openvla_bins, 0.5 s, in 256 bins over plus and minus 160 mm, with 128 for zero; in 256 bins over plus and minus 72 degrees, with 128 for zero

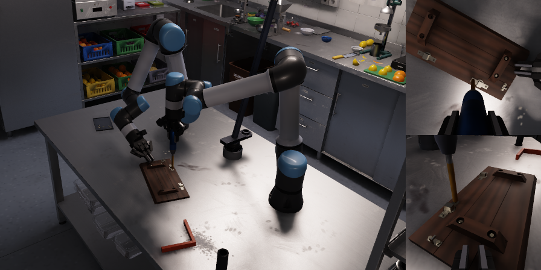R -262 108 1985, 60 77 -21, -67 34 -66, 10. L -135 4 1858, -6 86 50, -75 -37 55, 32. Camera 1892, 5 -87 -50

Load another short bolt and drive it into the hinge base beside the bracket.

128 131 130 128 128 128 30 128 133 131 128 128 128 67
